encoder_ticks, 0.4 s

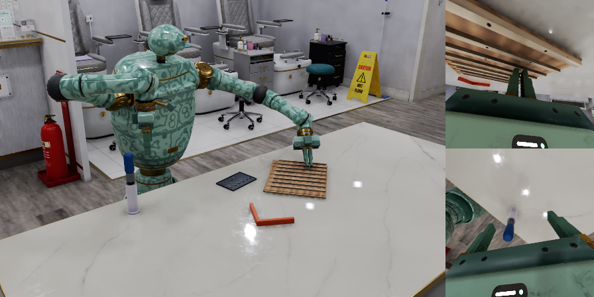R joints 148 64 -122 106 -108 115 -51, 465 -361 281, -1 0 -100, 76 -65 0, 110. L joints 67 54 -64 72 111 -53 151, 654 342 36, 49 -44 -75, 70 71 4, 6. Torso joints 239. Base. Camera 1573 -1184 816, -63 68 -38, 73 68 0
3728,2775,655,3251,818,3362,1463,110,2807,2663,1325,2867,3312,1448,3767,6,239,0,0,2048

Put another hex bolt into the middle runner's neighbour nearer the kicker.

3728,2775,655,3252,817,3361,1464,110,2808,2658,1326,2858,3319,1442,3763,0,239,0,0,2048
